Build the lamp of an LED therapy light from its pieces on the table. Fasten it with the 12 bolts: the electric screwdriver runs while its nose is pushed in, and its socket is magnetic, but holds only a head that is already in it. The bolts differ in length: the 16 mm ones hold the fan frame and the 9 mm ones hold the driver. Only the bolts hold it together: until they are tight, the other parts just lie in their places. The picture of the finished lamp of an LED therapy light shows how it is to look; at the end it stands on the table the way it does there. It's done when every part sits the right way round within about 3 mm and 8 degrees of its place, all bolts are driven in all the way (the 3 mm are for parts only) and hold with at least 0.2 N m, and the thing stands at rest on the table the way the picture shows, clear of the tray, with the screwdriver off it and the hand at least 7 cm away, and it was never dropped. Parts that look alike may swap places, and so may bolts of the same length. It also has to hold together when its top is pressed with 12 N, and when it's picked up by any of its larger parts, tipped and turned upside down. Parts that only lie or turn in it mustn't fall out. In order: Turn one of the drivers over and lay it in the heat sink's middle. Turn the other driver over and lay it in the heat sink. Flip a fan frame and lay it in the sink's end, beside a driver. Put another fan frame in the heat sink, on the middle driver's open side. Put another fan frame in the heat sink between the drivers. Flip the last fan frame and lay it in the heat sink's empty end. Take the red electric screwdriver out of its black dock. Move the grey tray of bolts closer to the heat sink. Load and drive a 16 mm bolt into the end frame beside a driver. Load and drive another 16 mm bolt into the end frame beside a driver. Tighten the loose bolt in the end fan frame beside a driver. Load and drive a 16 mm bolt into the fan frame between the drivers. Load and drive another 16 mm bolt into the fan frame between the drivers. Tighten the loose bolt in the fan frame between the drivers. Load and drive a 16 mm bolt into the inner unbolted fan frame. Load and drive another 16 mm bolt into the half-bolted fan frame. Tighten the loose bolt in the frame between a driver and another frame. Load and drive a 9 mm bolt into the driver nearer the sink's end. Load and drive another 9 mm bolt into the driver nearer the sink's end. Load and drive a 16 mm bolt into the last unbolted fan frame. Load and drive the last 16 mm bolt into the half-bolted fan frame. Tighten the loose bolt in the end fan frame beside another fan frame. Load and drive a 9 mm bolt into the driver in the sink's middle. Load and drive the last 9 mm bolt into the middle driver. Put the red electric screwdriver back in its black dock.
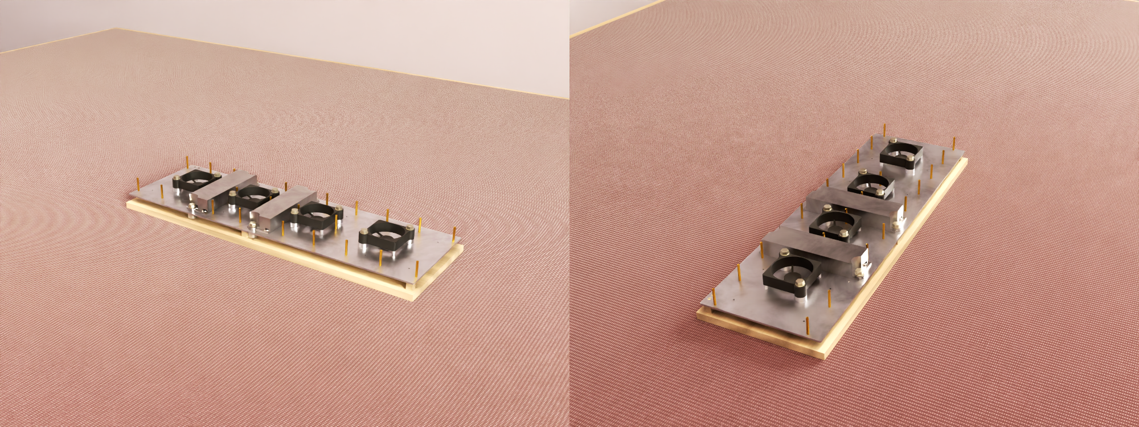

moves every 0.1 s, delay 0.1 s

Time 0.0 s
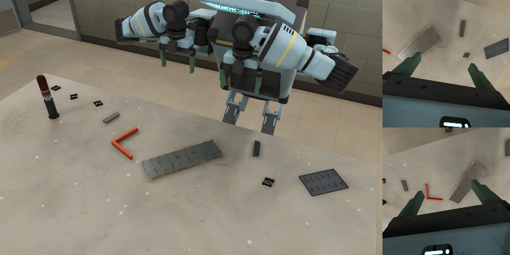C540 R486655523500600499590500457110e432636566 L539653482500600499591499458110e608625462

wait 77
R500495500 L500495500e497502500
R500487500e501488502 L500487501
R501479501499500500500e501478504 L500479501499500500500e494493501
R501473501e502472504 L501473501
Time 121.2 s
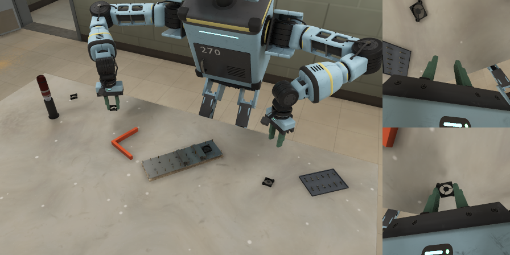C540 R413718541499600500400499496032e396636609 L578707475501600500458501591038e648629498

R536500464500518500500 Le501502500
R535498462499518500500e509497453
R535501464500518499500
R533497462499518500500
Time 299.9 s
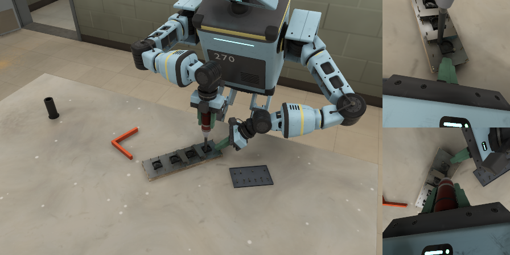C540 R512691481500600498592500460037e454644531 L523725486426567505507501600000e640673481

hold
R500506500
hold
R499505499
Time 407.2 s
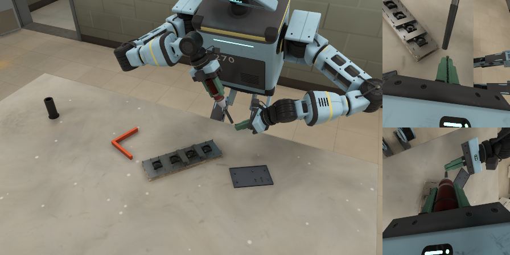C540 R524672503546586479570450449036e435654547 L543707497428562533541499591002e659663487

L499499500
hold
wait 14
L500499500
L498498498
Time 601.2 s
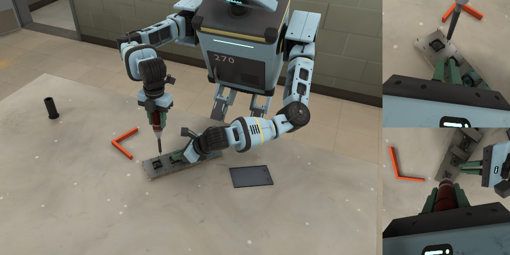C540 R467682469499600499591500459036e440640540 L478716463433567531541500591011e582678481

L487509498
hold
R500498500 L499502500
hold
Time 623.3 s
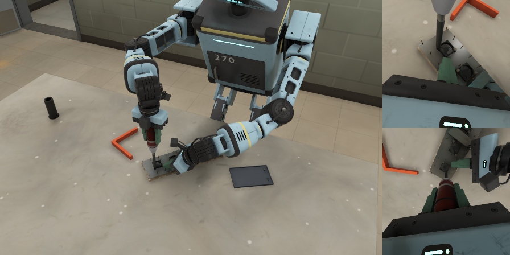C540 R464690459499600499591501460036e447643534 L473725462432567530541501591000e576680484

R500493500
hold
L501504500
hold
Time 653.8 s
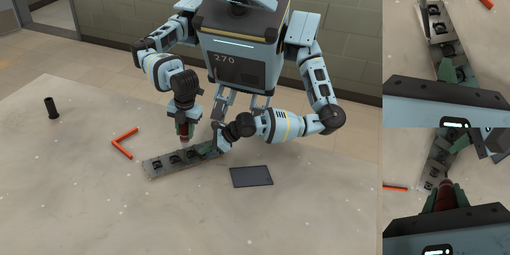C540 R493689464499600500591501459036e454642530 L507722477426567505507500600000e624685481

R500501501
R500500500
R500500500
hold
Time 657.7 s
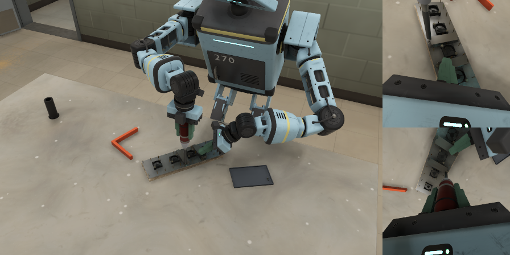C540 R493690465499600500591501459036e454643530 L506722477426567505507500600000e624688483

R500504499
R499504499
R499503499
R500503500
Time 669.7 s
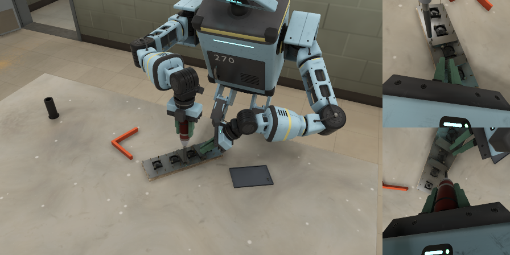C540 R493684465499600500591500459036e453639531 L510717475429570504511505599006e627682480

R520486525496503491500 L541500480481521485500
R523493531496504489500 L544502478480524483500
R523493532497504489500 L545503477482526482500
R523492532496504489500 L546502477484527482500
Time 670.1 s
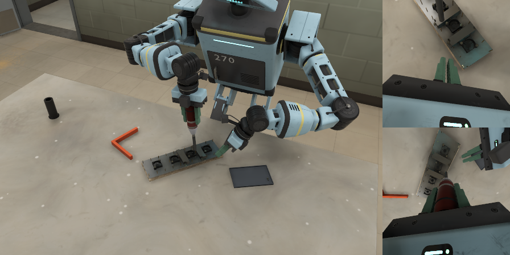C540 R502679476512599493588486455036e444642537 L528717466448585502545525586006e634671477

R523492531496504488500 L546501477485528482500
R524493531497504488500 L546501478487530482500
R525494531497504488500 L546501477490530482500e507480497
R524494530497503488500 L546502476492530482500
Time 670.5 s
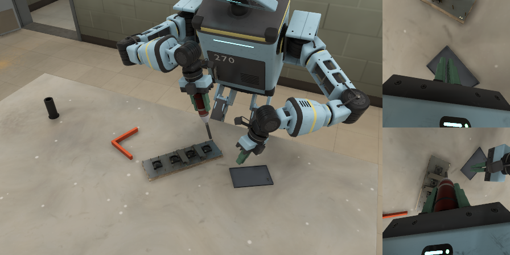C540 R512676489528595486582469451036e437646543 L548718457473596500582523552006e638662476

R522494527497503489500 L544502477494529482500
R519495523498503491500 L537506481496525485500
R515495518498502492500 L528510486497519489500
R511496513499502494500 L518513491499512493500
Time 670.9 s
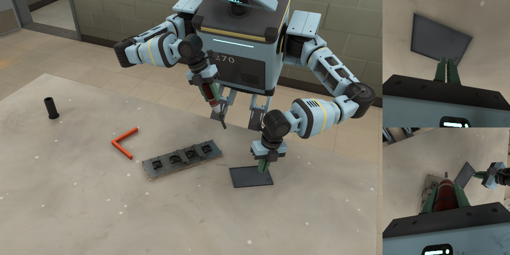C540 R521673500541589480574455450036e434650547 L565719447496600499599505514006e640659475

R508497509499501496500 L507512496500505496500
R505497505 L501509499
R501498502500500499500 L500505500
hold
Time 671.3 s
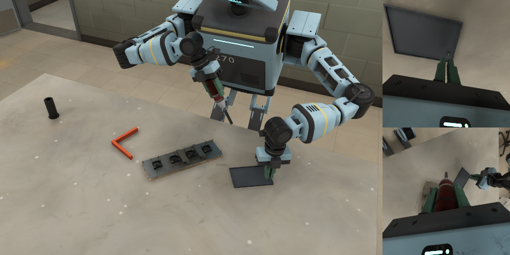C540 R524673503545587479571451449036e434651547 L569724446501600499600500507006e639660475

L500501500
L500501500
hold
hold
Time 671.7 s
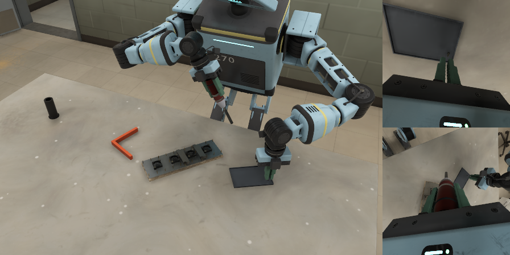C540 R524673503545587479571451449036e433651547 L569724446500600499600500507006e639660475

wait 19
L500502500
L501505500
L501506500
L501505501
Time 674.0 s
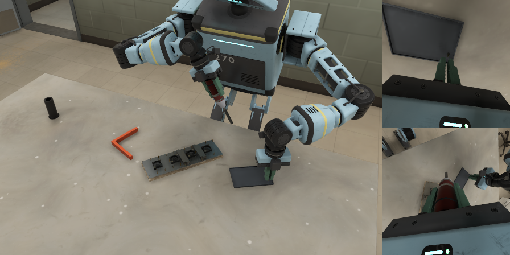C540 R524673503545587479571451449036e433651547 L569726446501600499600500507006e639661476

L500505501501500500500
L500506500
L501506500
L501506500
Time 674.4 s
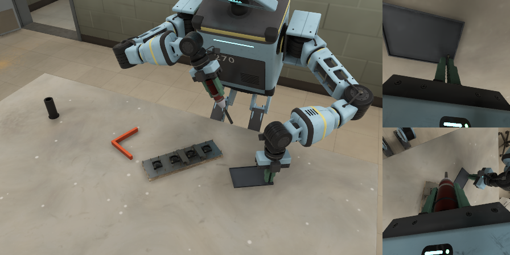C540 R524673503545587479571451449036e433651547 L569728446501600500600500507006e639662476

L501506500
L500505500
L500503500
L500500500
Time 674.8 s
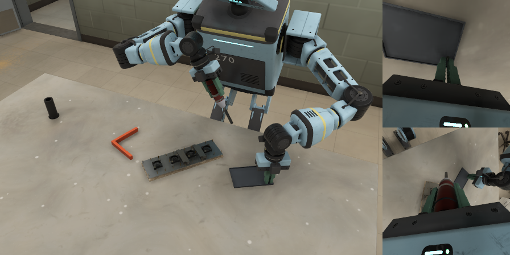C540 R524673503545587479571451449036e433651547 L569730446501600500600499507006e639662476

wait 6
L500500500500500500494
hold
hold
hold
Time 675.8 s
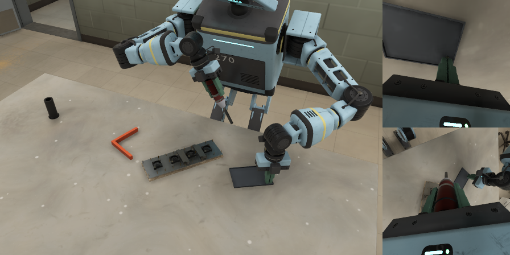C540 R524673503545587479571451449036e433651547 L569730446501600500600499507001e639662476

hold
hold
hold
hold
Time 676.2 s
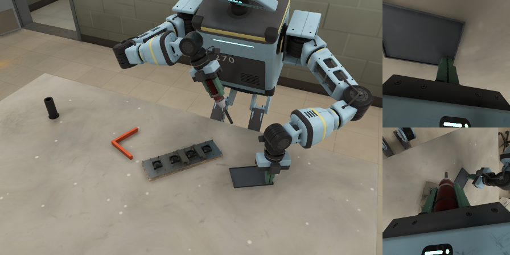C540 R524673503545587479571451449036e433651547 L569730446501600500600499507002e639662476

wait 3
L500498500
L501491500
L501481500
L499473501500499501500
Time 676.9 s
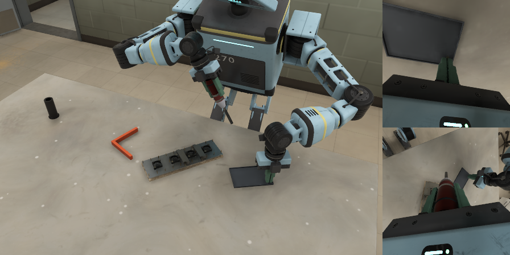C540 R524673503545587479571451449036e433651547 L570726446501600499600499507002e640661476

L495472508502495504500
L490480522506486510500
L485489536509477514500
L483493543512474516500
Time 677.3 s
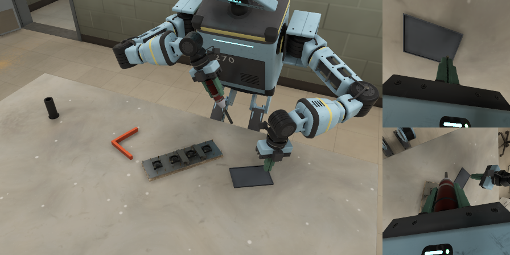C540 R524673503545587479571451449036e433651547 L565717454487599505596511527002e645659478

L481494545514474516500
L481495544517474516500
L481495543519474515500
L481494543520475514500
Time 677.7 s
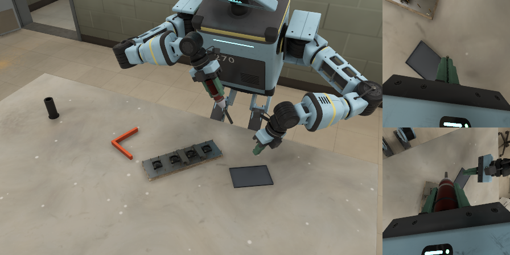C540 R524673503545587479571451449036e433651547 L557714473461590517573519565002e654662484

L481493542521477514500e516503513
L483493540521479513500
L483492536520482510500
L481489529515488507500
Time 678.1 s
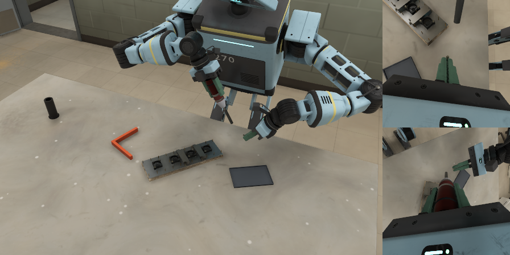C540 R524673503545587479571451449036e433651547 L549711491439575526546506589002e659664488

L482487520509494505500
L487490512504497502500
L492494505
L496496502500500500500
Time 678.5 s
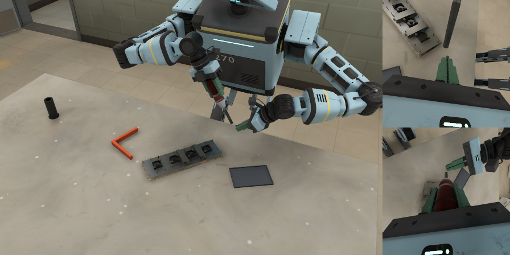C540 R524673503545587479571451449036e433651547 L544707497434570528540500592002e657666487

L498498502
L498499501
hold
L500500500
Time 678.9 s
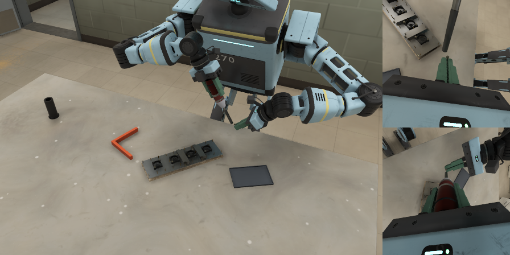C540 R524673503545587479571451449036e433651547 L543706497434570529540500592002e656666487

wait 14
L499500500
L497500498
L496499497
L496498497
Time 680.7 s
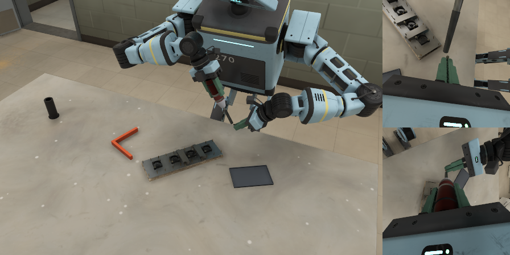C540 R524673503545587479571451449036e433651547 L542706496434570529540500592002e655667486

L497497497
L498496498
L498496500
L498496501
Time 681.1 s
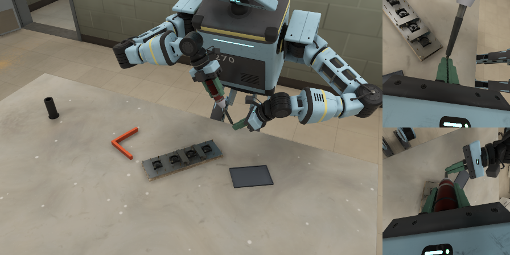C540 R524673503545587479571451449036e433651547 L541705496434570529540500592002e654667486

L498496501
L498496501
L497495501
L496494501
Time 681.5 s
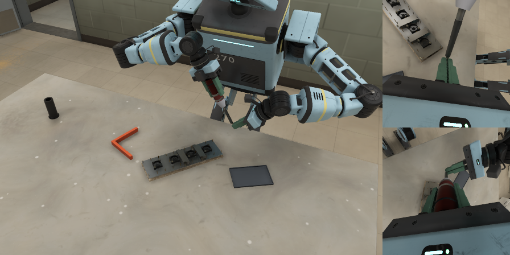C540 R524672503545587479571451449036e433651547 L540704496435570528540500592002e653666485

L497493501
L497494501
L497495501
hold
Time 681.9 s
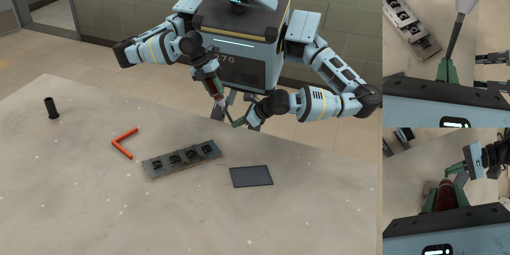C540 R524672503546586479570450449036e433651548 L539703496435571528540500592001e652666484

L498496501
hold
hold
L500499500
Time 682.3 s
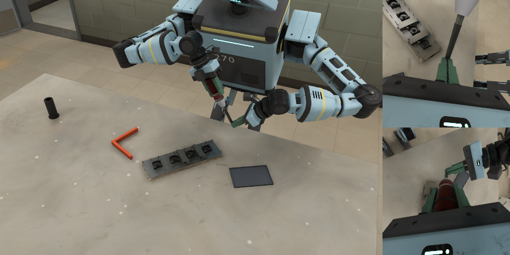C540 R524672503545587479571451449036e433651547 L539702496435571528540500592001e652666484

L501501500
L501502500
L502502500
L502502500
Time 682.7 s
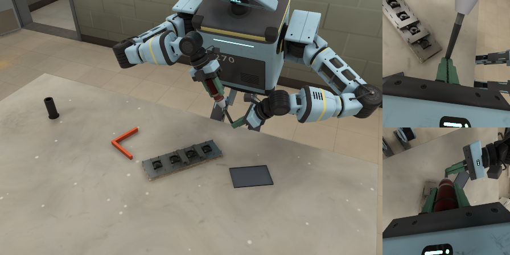C540 R524672503546586479570450449036e433651547 L540703496434570528540500592002e653667485

L501501500
hold
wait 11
L501501500
L503503499
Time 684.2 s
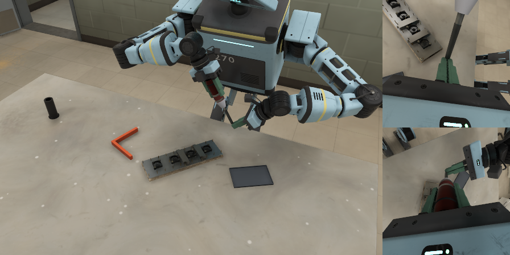C540 R524673503546586479570450449036e433651547 L540704496434570529540500592002e653667485

L504506499
L504507499
L504506499
L504506501
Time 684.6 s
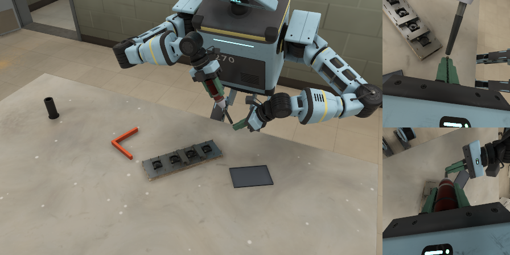C540 R524673503545587479571451449036e433651547 L542706496434570529540500592002e655667486

L504505503
L503502504
L502500503
L501500502
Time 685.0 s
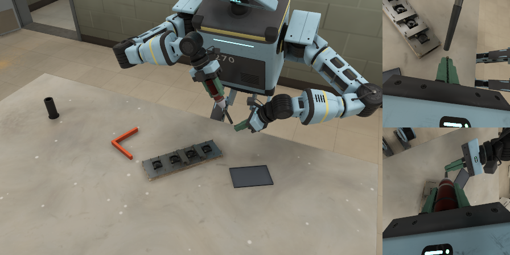C540 R524673503545587479571451449036e433651547 L543707497434570528540500592002e656667487

hold
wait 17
L499499499
L498498497
L497497496
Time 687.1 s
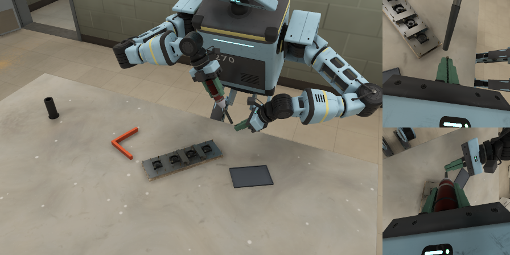C540 R524673503545587479571451449036e433651547 L543707497434570529540500592002e656667487

L496497497
L496496498
L496495499
L497494500e497496496
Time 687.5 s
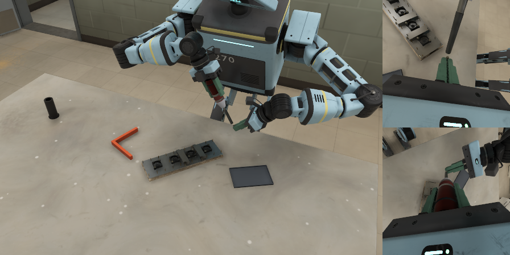C540 R524673503545587479571451449036e433651547 L541706495434570528540500592002e654667486

L497495501
L498495501
L498496502
L498496502
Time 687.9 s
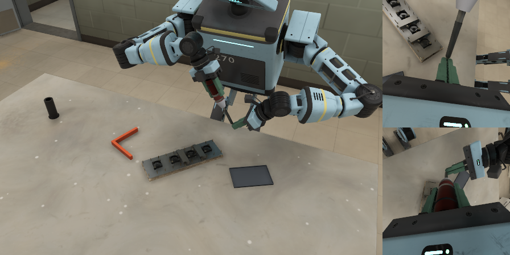C540 R524672503545587479570451449036e433651547 L540704496435570528540500592002e653666485

L497495502
L496494501
L496493501
L497493501
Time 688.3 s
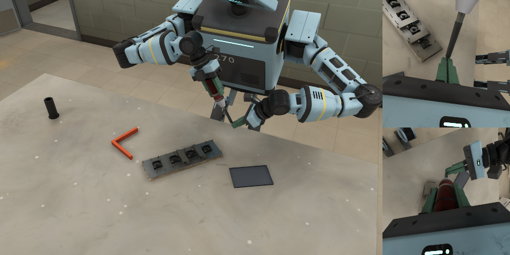C540 R524672503545587479571451449036e433651547 L539703496435571528540500592002e652666484

hold
L498495501
hold
hold
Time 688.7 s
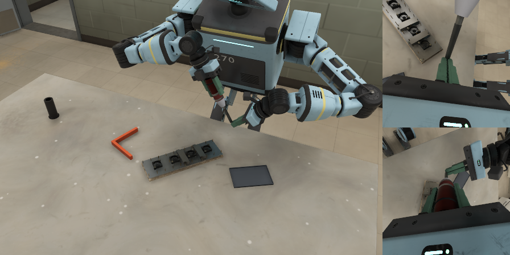C540 R523672503545587479571450449036e433651547 L539702496435571528540500592002e652666484

L498498501
L499500501
L501501501
L501502500
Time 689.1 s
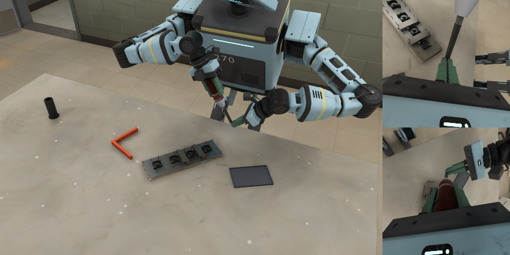C540 R523672503545587479571451449036e433651547 L539702496435571528540500592002e653666484

L501502500
hold
L500500500
hold
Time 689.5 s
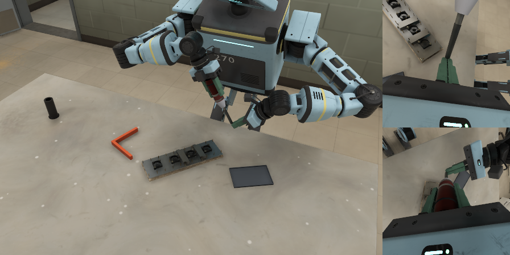C540 R524672503545587479571451449036e433651547 L540703496435570528540500592000e653666485

hold
L500500500
hold
hold
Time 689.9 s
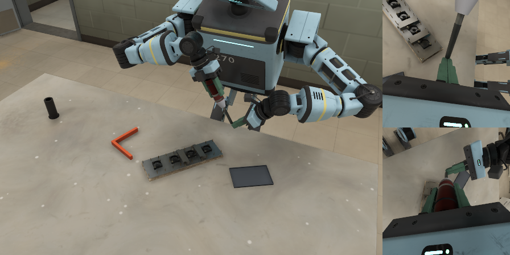C540 R524672503545587479571451449036e433651547 L540703496434570528540500592000e653666485

hold
hold
hold
hold
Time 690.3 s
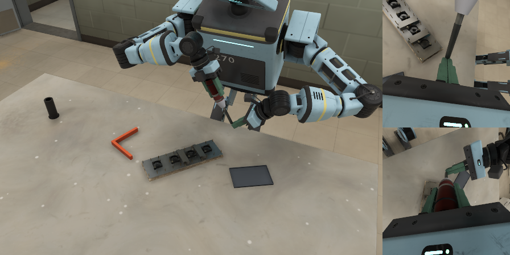C540 R524673503545587479571451449036e434651547 L540703496434570528540500592000e653666485

hold
hold
hold
hold
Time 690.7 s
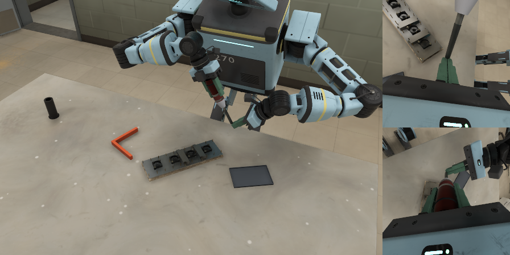C540 R524673503545587479571451449036e433651547 L540703496434570528540500592000e653666485

hold
hold
R495498499500500501500 L502498498
R488496497500499503500 L505497494500499500500
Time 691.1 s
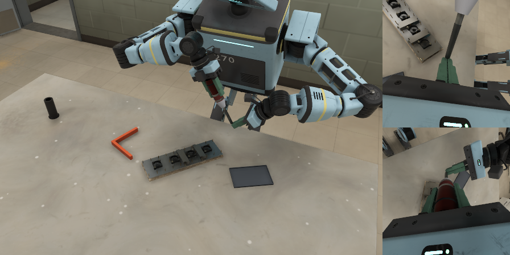C540 R524672503545587479571451449036e433651547 L540703496434570529540500592000e653666485

R476500490502498508500 L493503490500495500500
R468505483504496512500 L472511489500492500500
R503498502499500498500 L503499501500501500500
hold
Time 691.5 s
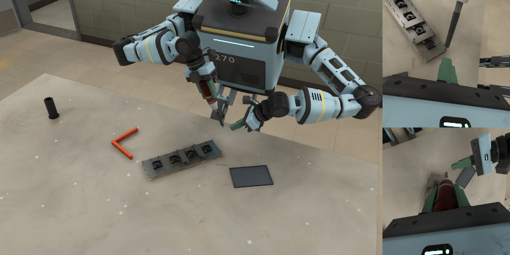C540 R514673499536592483577461450036e433649548 L535705493433570525535500594000e651667484

hold
hold
hold
hold
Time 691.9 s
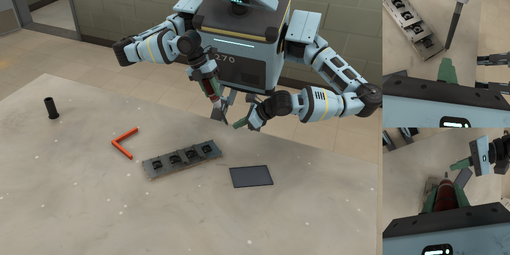C540 R519672502542589480573454450036e433650548 L540703494434570527538501593000e654666485

R501499501
hold
hold
hold
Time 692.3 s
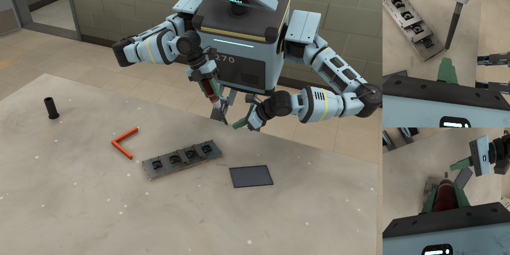C540 R520672502542589480573454450036e433650548 L540703494434570527538501593000e654666485

hold
hold
hold
hold
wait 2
